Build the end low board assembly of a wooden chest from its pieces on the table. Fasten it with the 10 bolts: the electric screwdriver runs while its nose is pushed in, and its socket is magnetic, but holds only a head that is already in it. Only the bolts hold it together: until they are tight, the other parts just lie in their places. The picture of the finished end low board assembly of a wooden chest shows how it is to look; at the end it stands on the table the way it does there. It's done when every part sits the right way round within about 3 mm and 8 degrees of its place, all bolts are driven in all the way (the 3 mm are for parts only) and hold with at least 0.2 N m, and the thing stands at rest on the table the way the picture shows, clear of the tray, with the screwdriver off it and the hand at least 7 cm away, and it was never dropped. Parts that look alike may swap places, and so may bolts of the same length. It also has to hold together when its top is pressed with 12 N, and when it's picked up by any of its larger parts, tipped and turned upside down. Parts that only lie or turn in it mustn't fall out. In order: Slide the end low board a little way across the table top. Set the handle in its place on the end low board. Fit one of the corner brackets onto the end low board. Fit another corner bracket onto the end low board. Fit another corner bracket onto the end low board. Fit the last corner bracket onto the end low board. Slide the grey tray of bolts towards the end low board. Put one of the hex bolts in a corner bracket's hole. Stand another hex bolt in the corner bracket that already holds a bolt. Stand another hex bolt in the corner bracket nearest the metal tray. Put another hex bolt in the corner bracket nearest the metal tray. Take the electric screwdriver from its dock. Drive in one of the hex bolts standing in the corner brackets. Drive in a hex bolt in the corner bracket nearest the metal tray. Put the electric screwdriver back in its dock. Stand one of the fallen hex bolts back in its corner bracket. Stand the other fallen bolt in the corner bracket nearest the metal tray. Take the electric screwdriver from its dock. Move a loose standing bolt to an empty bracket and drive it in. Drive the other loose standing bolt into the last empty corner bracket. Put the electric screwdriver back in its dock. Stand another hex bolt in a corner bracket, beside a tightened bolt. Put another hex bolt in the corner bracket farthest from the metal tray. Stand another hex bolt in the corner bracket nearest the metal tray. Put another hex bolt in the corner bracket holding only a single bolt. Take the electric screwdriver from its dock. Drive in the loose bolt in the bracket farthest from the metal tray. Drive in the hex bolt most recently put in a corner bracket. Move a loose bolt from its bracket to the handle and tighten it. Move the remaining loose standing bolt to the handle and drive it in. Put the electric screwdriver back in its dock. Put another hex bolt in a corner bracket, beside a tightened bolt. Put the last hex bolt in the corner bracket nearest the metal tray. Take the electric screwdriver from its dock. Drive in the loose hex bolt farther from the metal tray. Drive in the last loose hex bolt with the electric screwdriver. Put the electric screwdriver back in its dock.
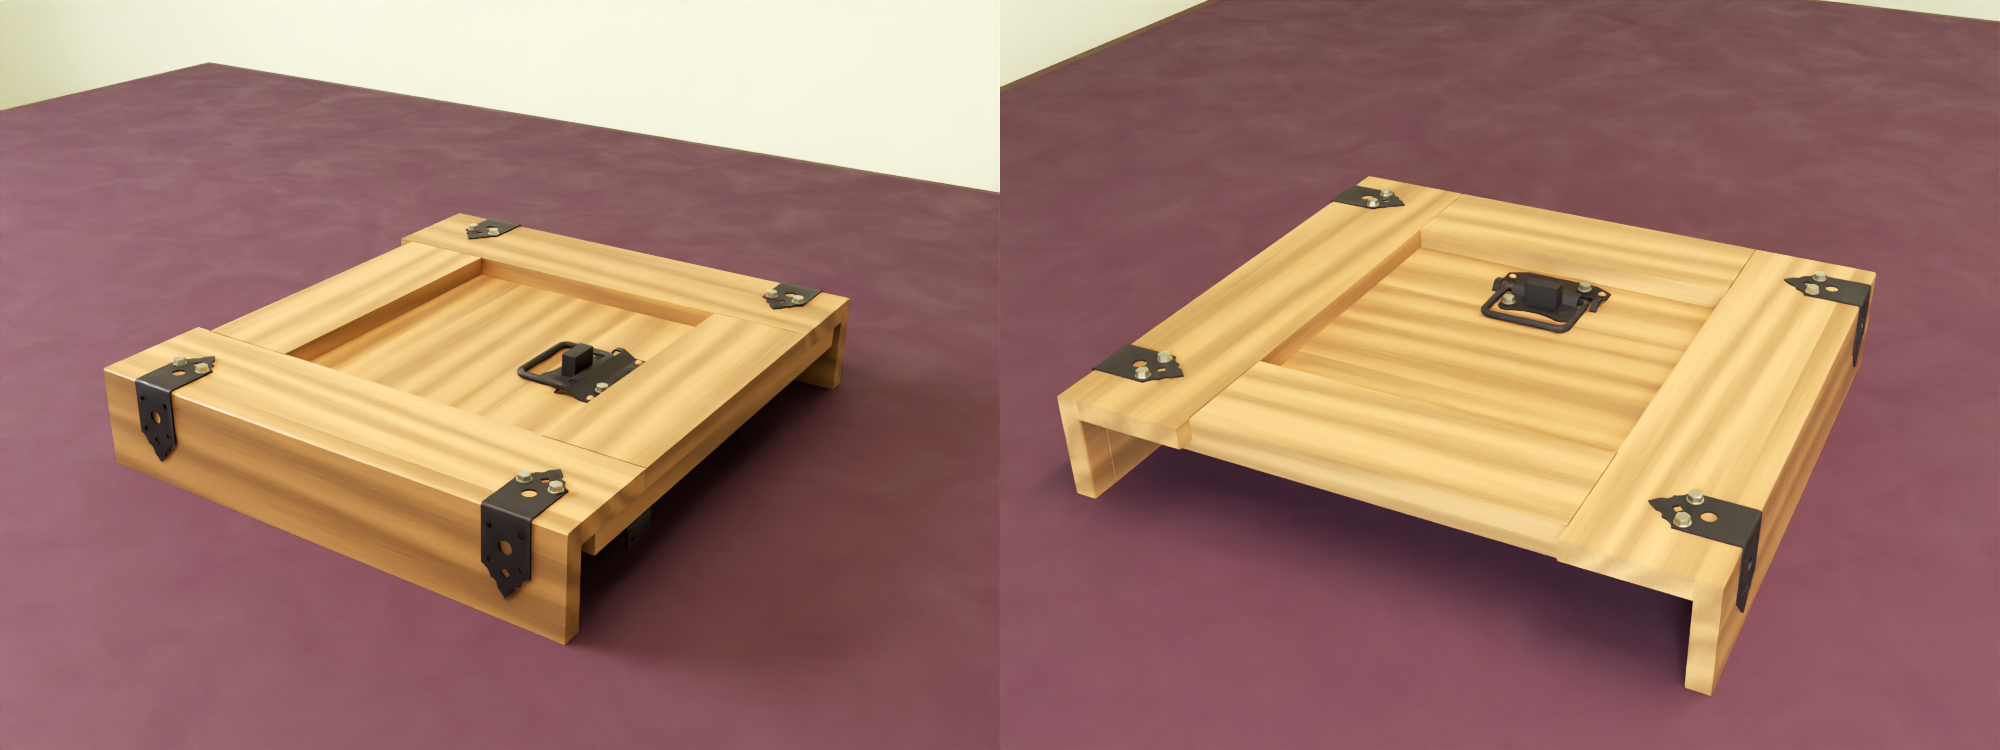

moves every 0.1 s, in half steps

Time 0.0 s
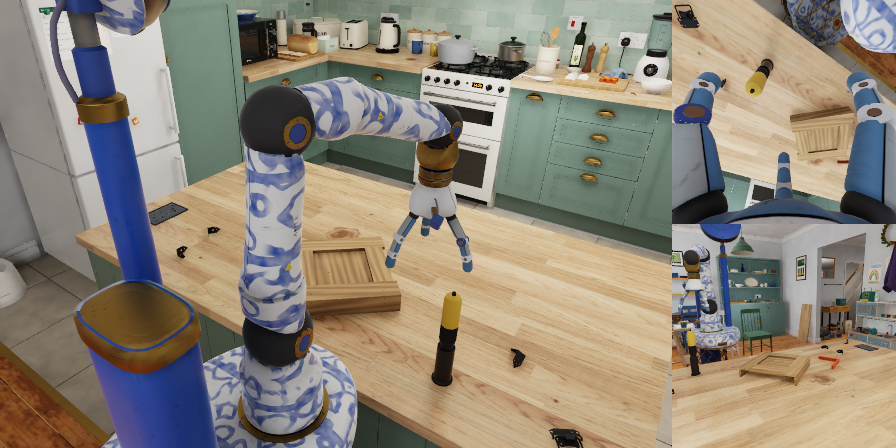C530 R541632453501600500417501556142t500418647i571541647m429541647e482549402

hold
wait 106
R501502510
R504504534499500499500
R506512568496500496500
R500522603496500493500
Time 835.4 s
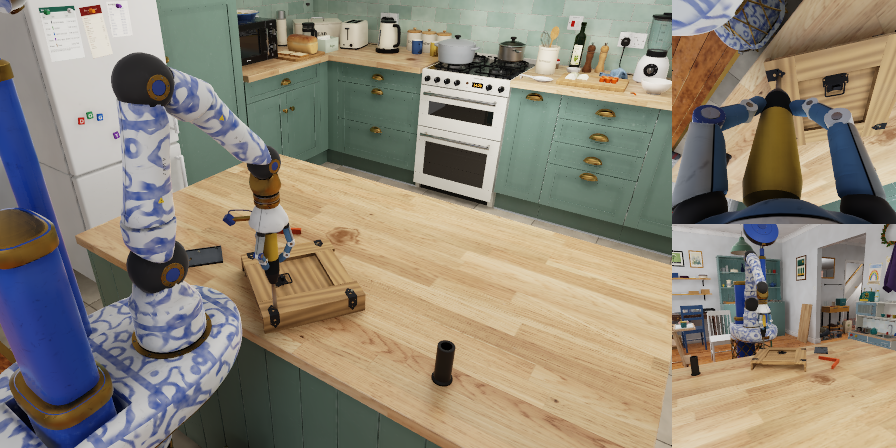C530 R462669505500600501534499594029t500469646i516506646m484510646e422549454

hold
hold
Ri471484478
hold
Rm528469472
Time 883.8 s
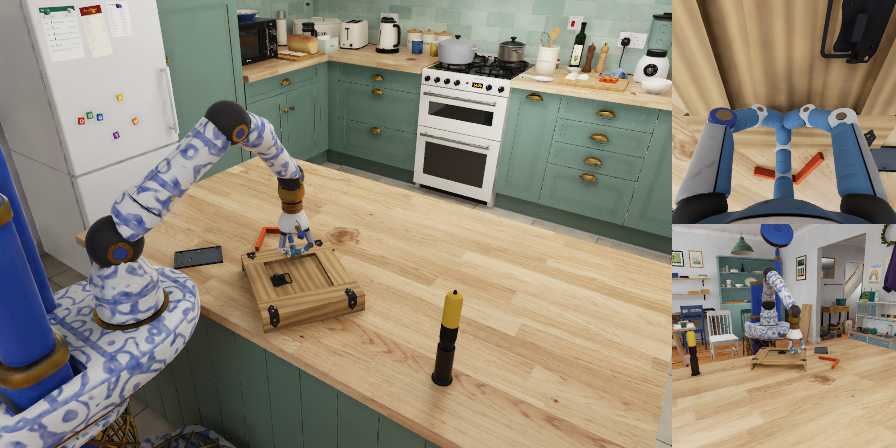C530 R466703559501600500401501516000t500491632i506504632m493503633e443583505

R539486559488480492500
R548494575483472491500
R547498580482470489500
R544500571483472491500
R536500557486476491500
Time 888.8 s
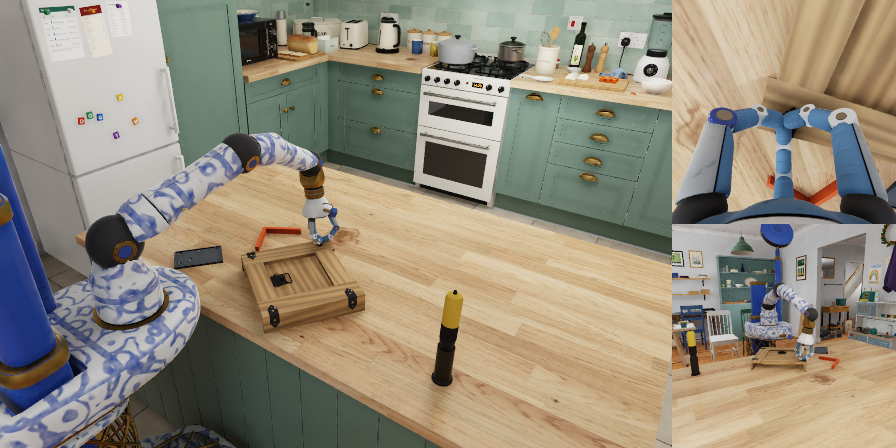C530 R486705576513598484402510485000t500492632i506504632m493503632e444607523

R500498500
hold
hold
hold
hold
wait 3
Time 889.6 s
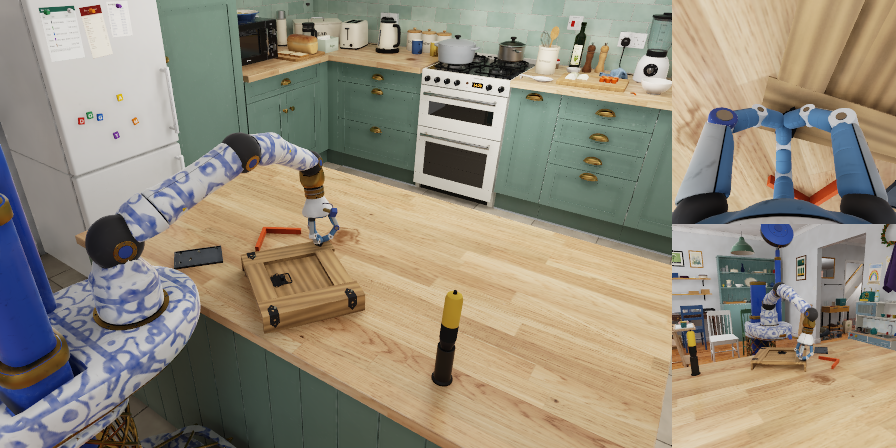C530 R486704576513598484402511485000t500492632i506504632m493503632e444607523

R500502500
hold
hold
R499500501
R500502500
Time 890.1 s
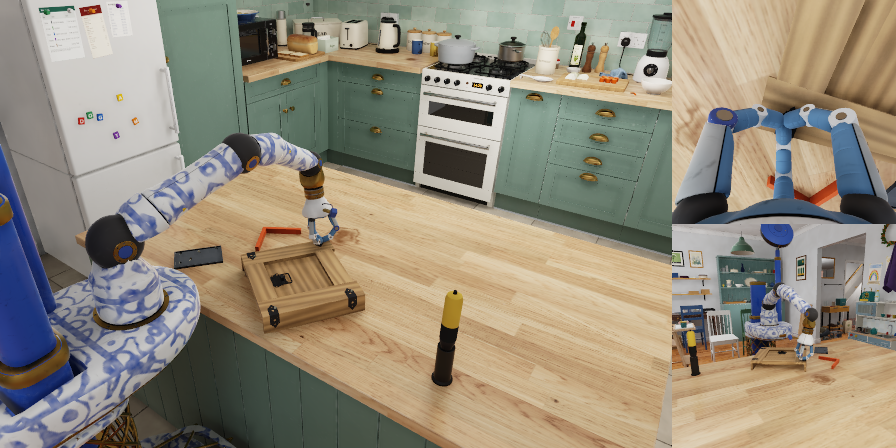C530 R486705576513598484402511485000t500492632i507504632m493503633e444607523

hold
hold
R501500499
R501502499
R501502501m505497495
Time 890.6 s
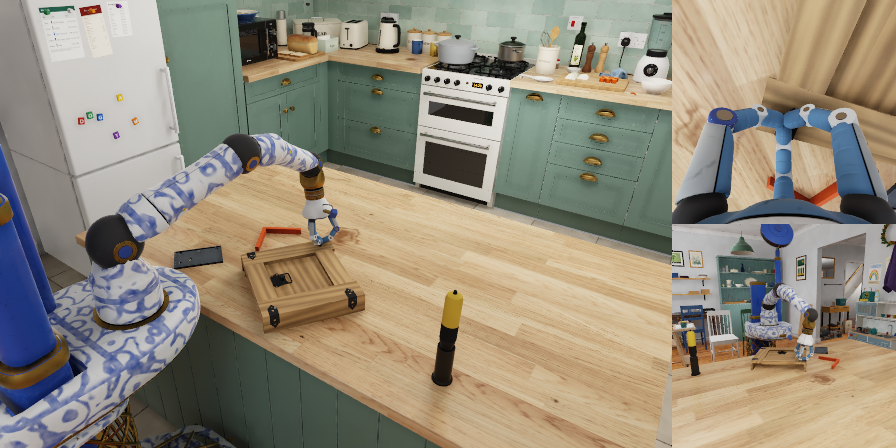C530 R486705575513598484402510485000t500492632i507504632m493503633e444607523

hold
Ri497498498
R500502500
hold
hold
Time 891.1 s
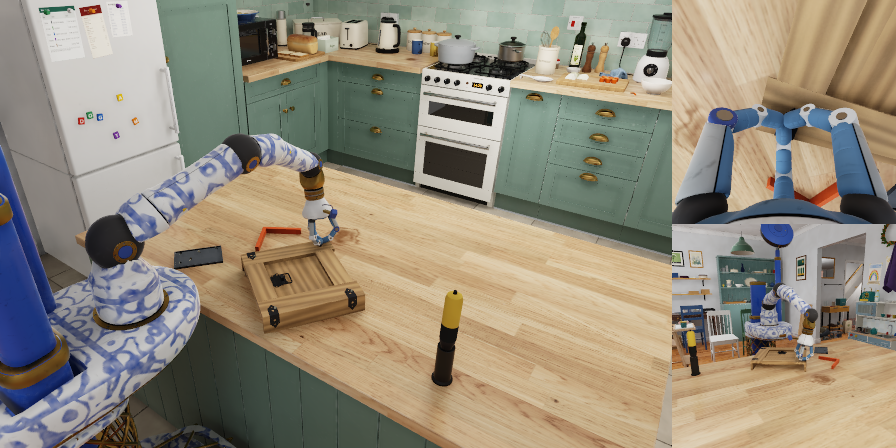C530 R486705576513598484402511485000t500492632i507504632m493504632e444607523

hold
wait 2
Re493496507
hold
R499500501
hold
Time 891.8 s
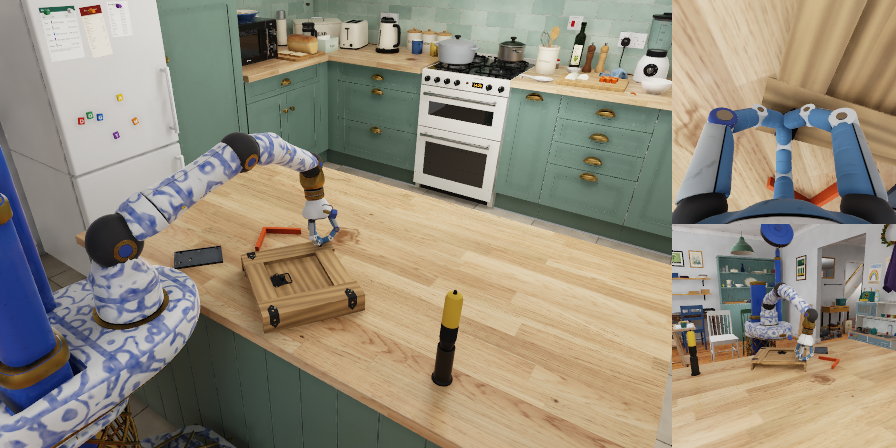C530 R486705576513598484402511485000t500492631i507504632m493504632e443607524

R497502500
hold
Ri497499499
R499500499
R501500499t500502499
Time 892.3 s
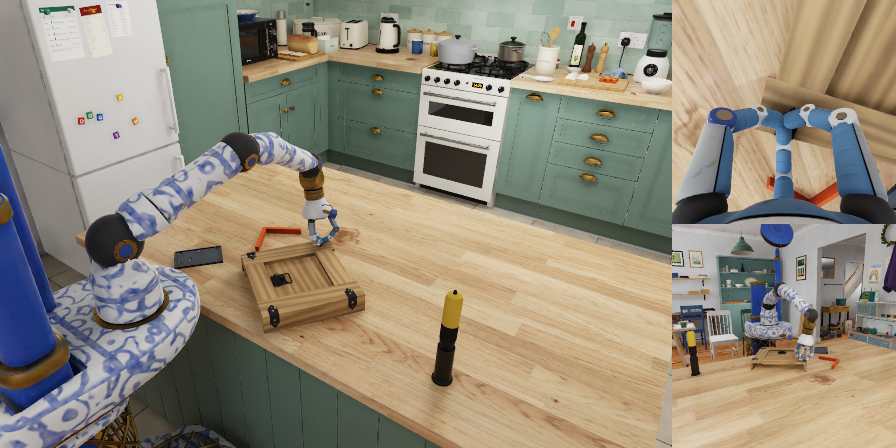C530 R486705576513598484402511485000t500491631i507504632m493503632e443606524

hold
R501502501i498499499
hold
R500500503
hold
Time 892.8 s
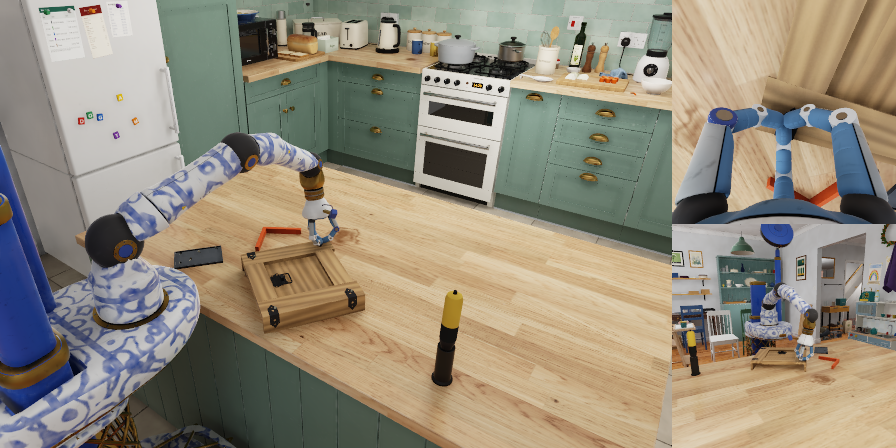C530 R486706576513598484402510485000t500492631i507504632m493503632e443607524

R499500501
hold
hold
R500502500
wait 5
Rt500501500m503498497
Ri499500500m501499499
Rt500499500i501500500m499500500
Rt500498500i501501500m499501500
Rt500497500i502501500m498501500
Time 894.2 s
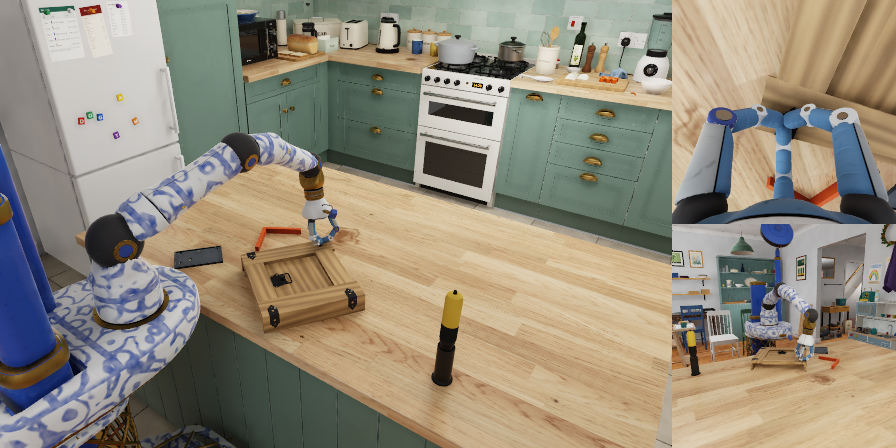C530 R486706576513598484402511485001t500491631i507504631m493504632e443607524

Rt500497500i503502500m497502500
Rt500497500i504502500m496502500
Ri503502500
Rm497502501
Rm497502501
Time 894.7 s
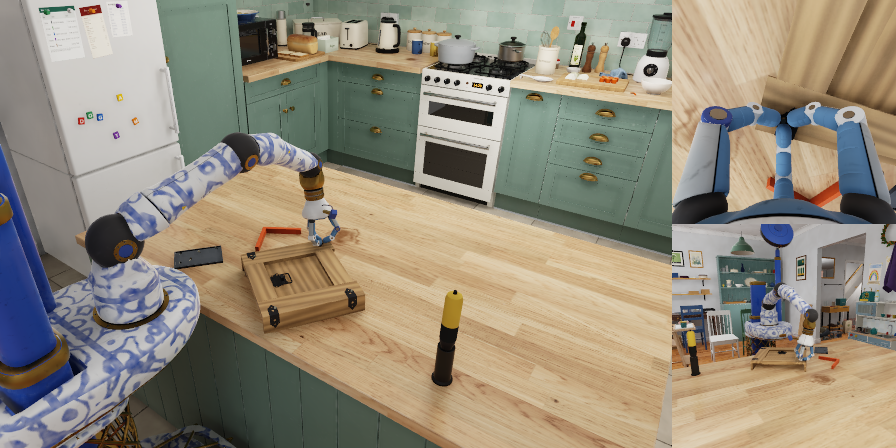C530 R486706576513598484402511485009t500487631i511507631m489506631e443607524

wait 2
R500498500
R500492500m498501502
R500486500
R497484503501500501500i500500501
R494484505507500505500t500499501i501500501m500500499
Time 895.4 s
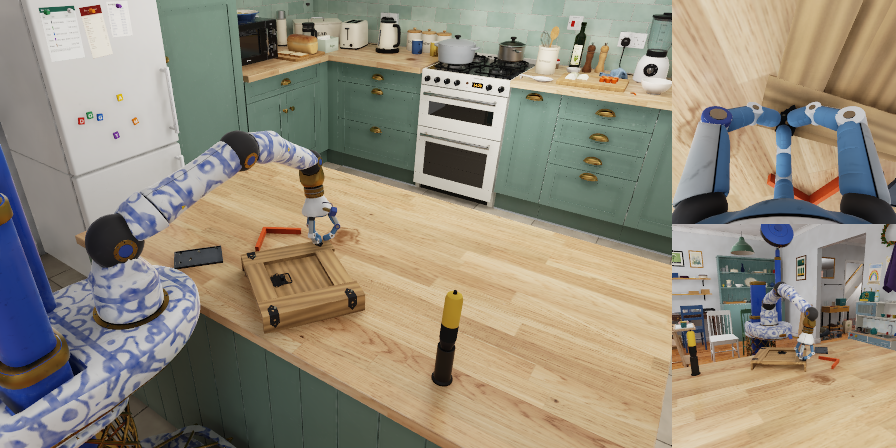C530 R485703576513598484402510485011t500487631i511507631m487507633e443606524

R491484511515498510500m500500499
R488484517519498515500
R489486518519500515500
R491492514517500512500
R494496508
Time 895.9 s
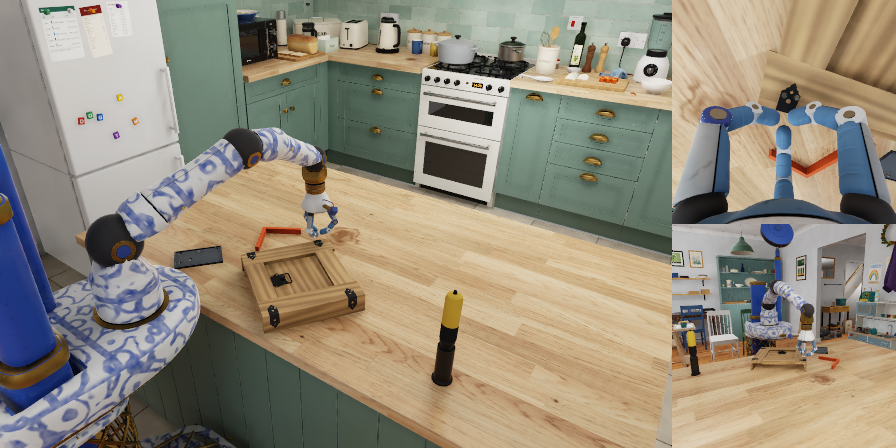C530 R482700581502600499401502485012t500486632i512507632m487507632e446602518

R499498501503500503500
R500498500
hold
hold
hold
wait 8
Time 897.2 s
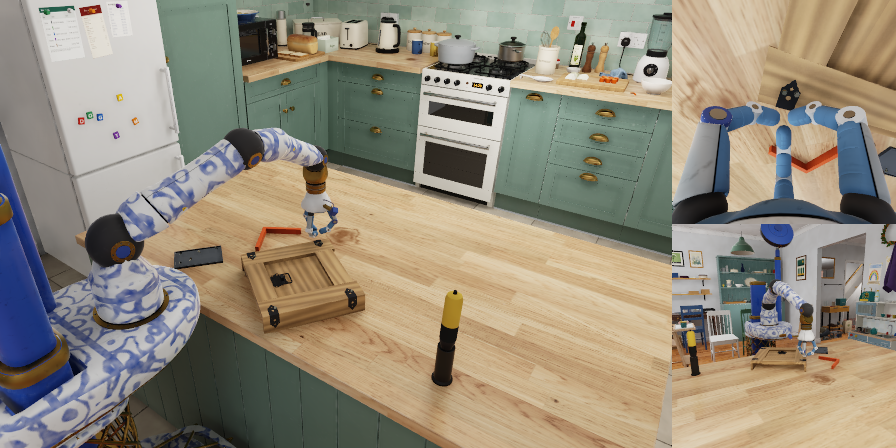C530 R482700581501600500401501485012t500486632i512507632m487507632e447602518

R486492499
R469482499
R441482498
R414490498
R400498498
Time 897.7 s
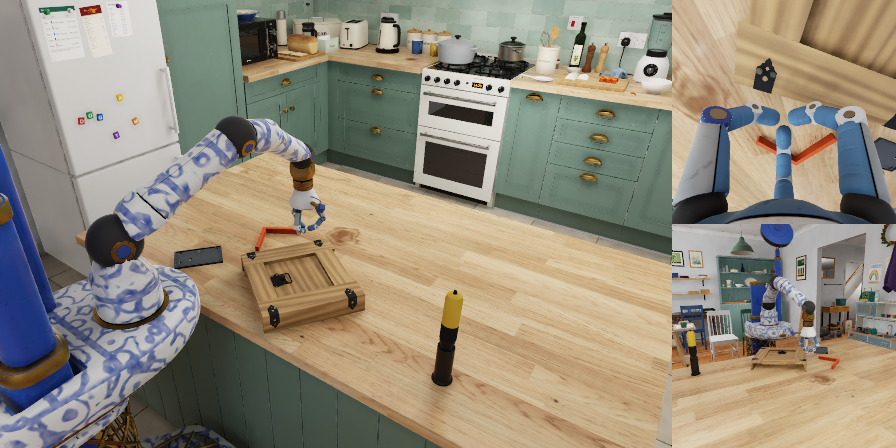C530 R470697581501600500401501485012t500486632i512507632m487507632e442593517

R398502496
R400504498
R398502499
R400500498
R400500495
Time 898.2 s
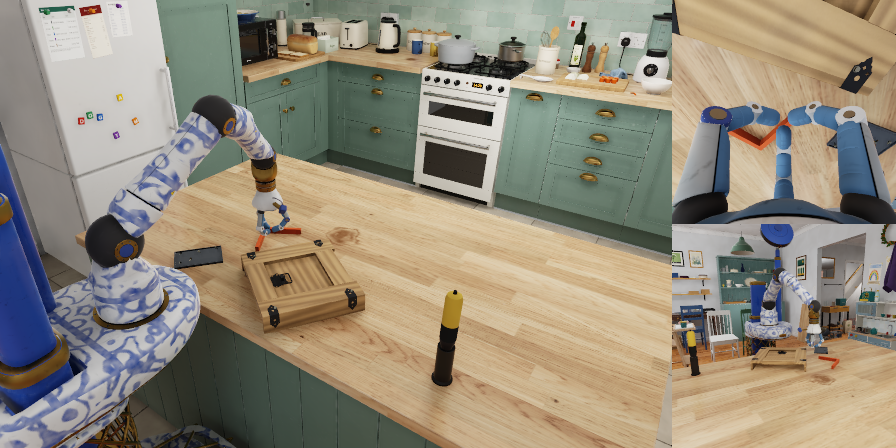C530 R443697580502600501401502485012t500486632i512507632m487507632e431582518

R401500496e450474511
R401500496t500499500i501501500
R397502498
R397502498
R400502498
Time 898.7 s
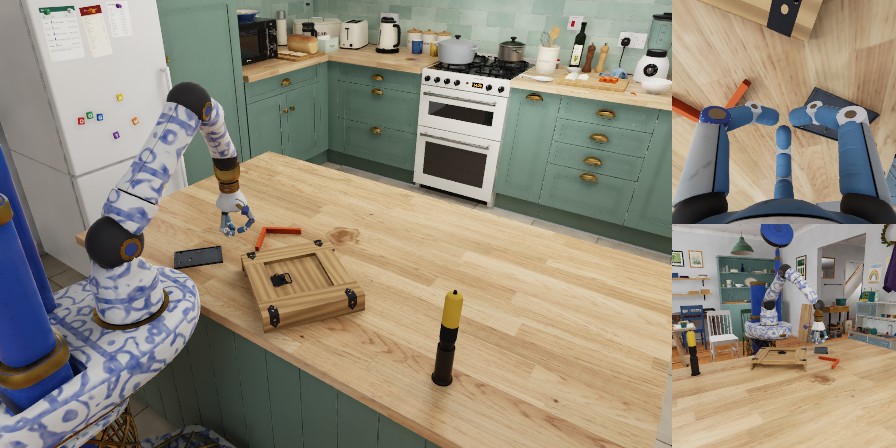C530 R418698580501600501401501485013t500485632i513507632m487507632e418576521

R400502498
R400502498
R398506496
R400508498
R407512497
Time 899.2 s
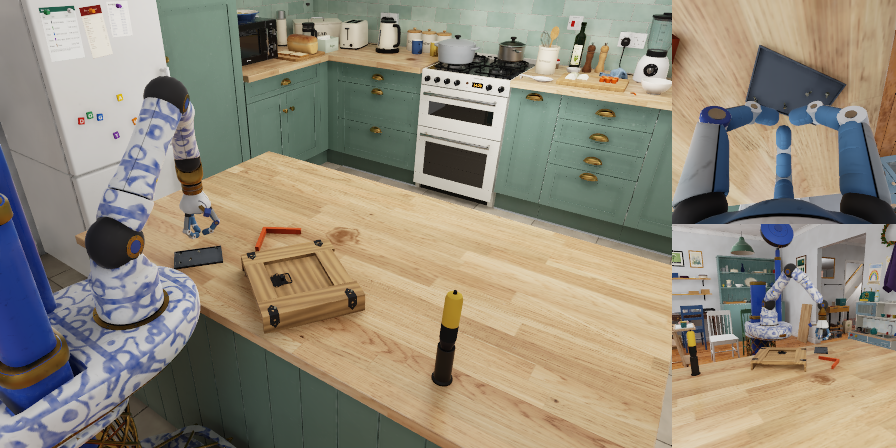C530 R389699579501600500401501485014t500485632i513507632m487507632e405575525

R434528496
R465548497
R486548499
R496538498
R500522497
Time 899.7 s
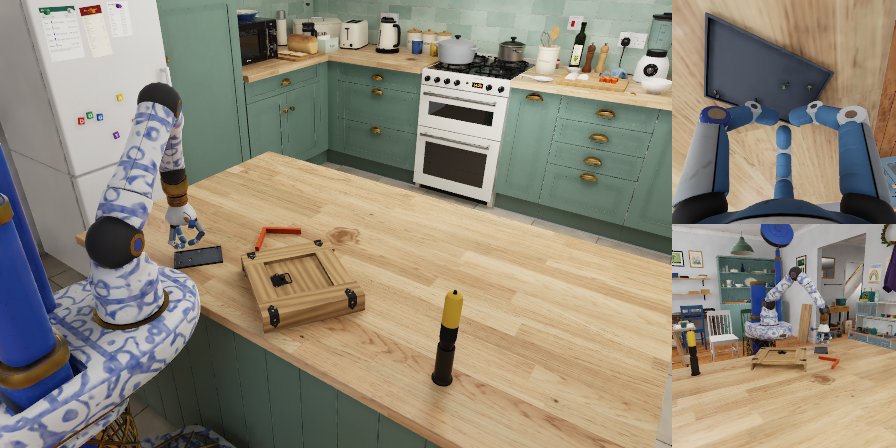C530 R379709578501600500401501485014t500485632i513508632m487507632e399580531

hold
hold
hold
hold
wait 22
R500502500496500501500
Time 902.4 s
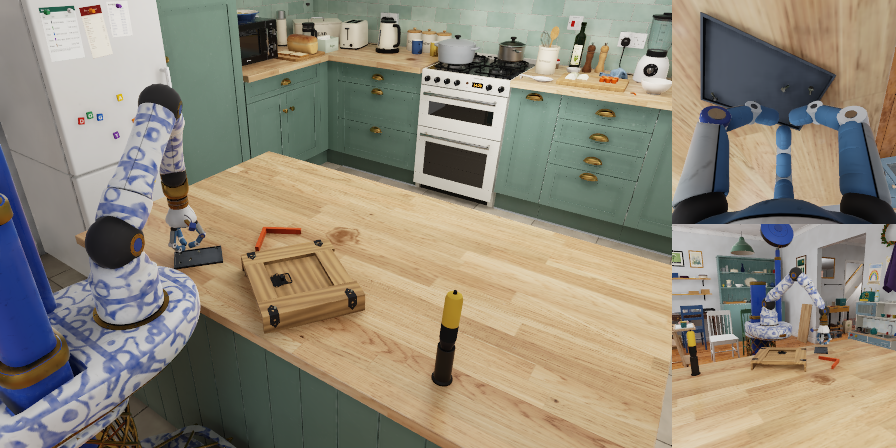C530 R379710578501600500401501485014t500485632i513508632m487507632e399580532

R503506497488500505500
R506510492481500509500m499501500
R512514489474500510500
R513516488473500512500
R513514488473500512500
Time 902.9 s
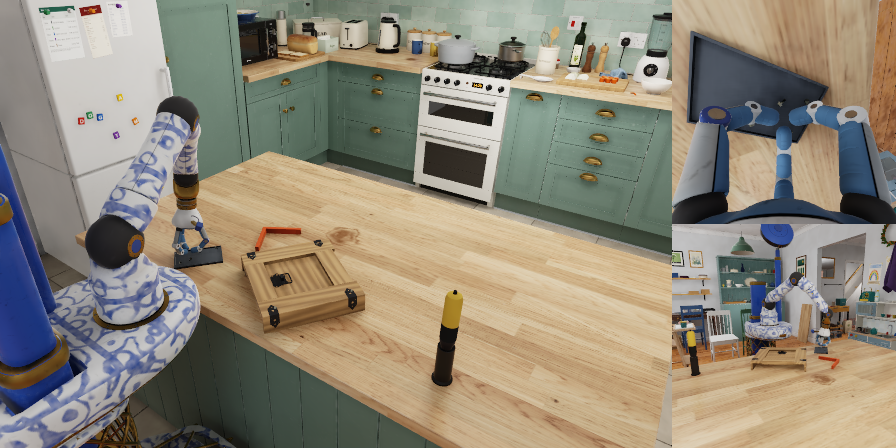C530 R381713575492598480402489486014t500485632i513508632m487508632e407589536

R512512489477500510500
R506510492483500508500
R504510496488500505500
R502512496
R501510499
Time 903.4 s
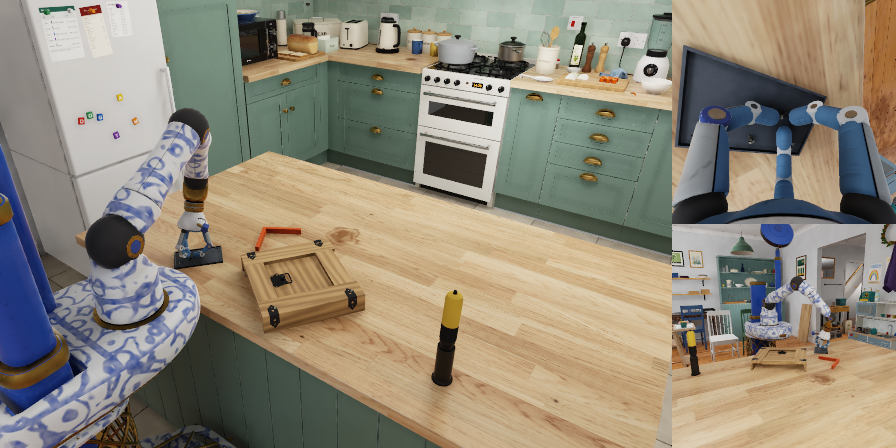C530 R382716572487594469402483487014t500485632i513508632m486508632e411597539

hold
R500502500
hold
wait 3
R500502500
hold
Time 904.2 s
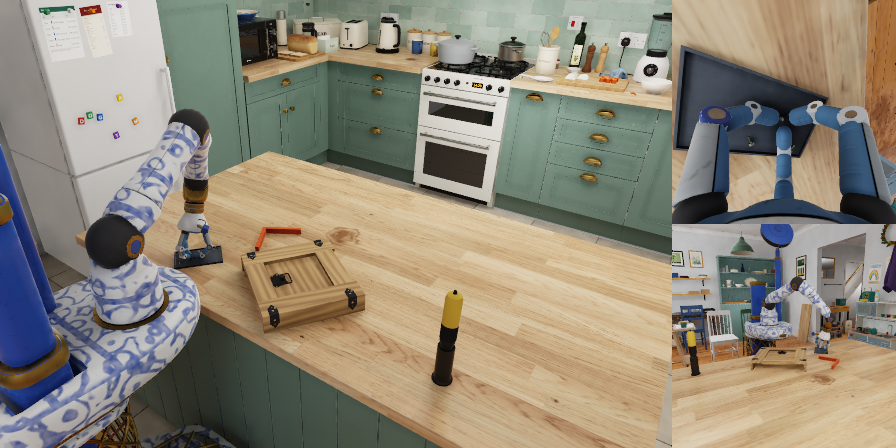C530 R382716572487594469402483487014t500485632i513508632m486508632e411597539

R500504500
R500504500
R500504500
hold
R500504497m500500501
Rt500499501
R500498500
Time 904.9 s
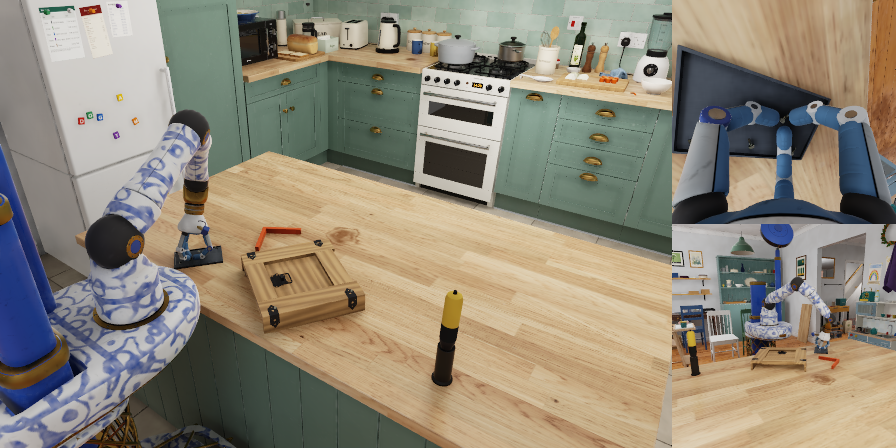C530 R382717572488594469402483487014t500486632i513508632m487508632e411598540

hold
R500500500
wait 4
Rt500504500i497498500m504497500
R500504500t500505500i496498500
R500506500m504497500
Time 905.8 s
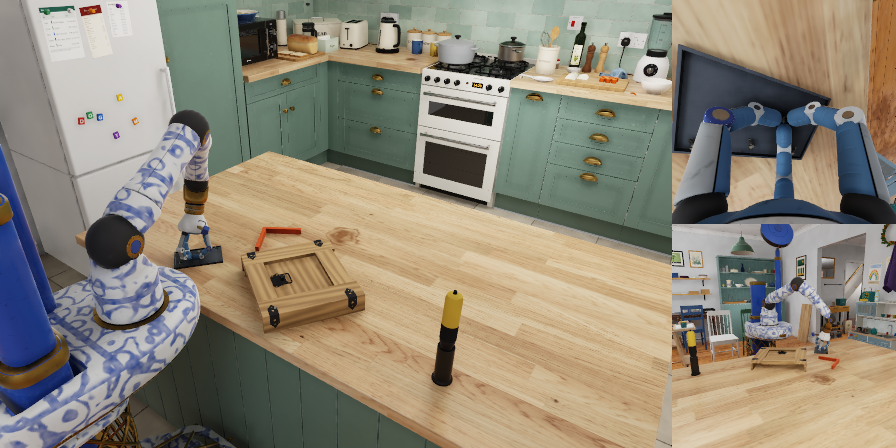C530 R382717572488594469402483487007t500489632i511506632m491506632e411598540

Rt500504500i496498500m504497500
Rt500504501i496498500m503498501
Ri496498500m503498501
Rt500499500i499499499m500499500
Rt500501498i497498497m503498497
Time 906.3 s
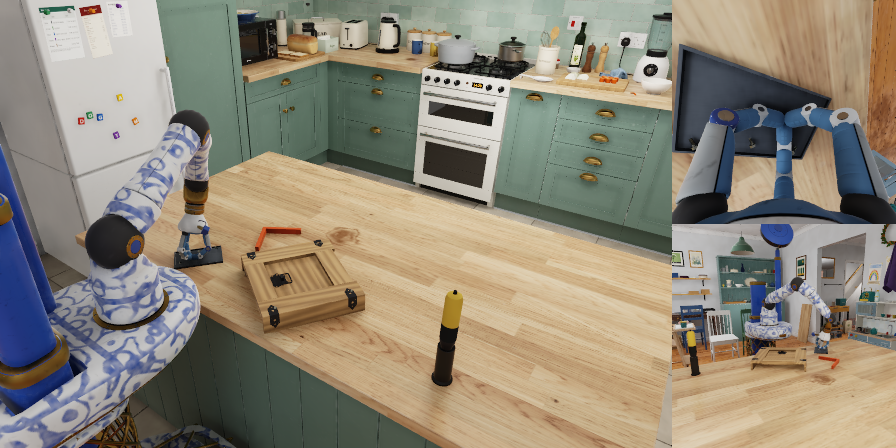C530 R382717573488594469402483487001t500492633i508505633m493504633e411598540

Rt500502497i496497496m504497496
hold
Ri497498498
Rt500503498
hold
Ri497498499
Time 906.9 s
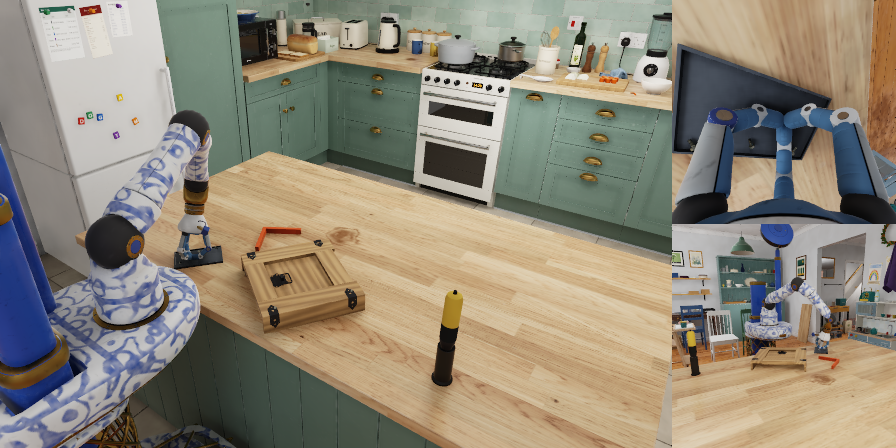C530 R382717572488594469402483487001t500491632i508504631m493504632e411598540

hold
hold
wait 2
Ri497499499
R501500499m504497496
R500494500
